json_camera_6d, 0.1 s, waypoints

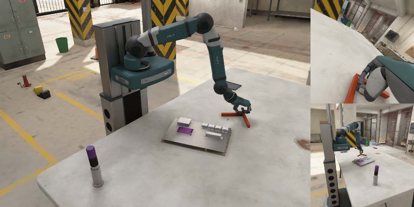R 505 63 1512, 20 80 56, 97 -7 -24, 0, tips 18 39 106, 19 51 108, 6 44 69. Base. Camera 815, -4 -88 -48
{"arm": {"position": [0.505, 0.063, 1.512], "rotation": [0.156, -0.595, 0.788, 0.967, -0.070, -0.244], "gripper": 0.000, "thumb": [0.018, 0.039, 0.106], "index": [0.019, 0.051, 0.108], "middle": [0.006, 0.044, 0.069]}, "base": [0.000, 0.000, 0.000]}

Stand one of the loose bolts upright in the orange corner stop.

{"arm": {"position": [0.505, 0.063, 1.513], "rotation": [0.153, -0.598, 0.786, 0.968, -0.070, -0.242], "gripper": 0.000, "thumb": [0.018, 0.041, 0.105], "index": [0.019, 0.050, 0.107], "middle": [0.006, 0.044, 0.069]}, "base": [0.000, 0.000, 0.001]}
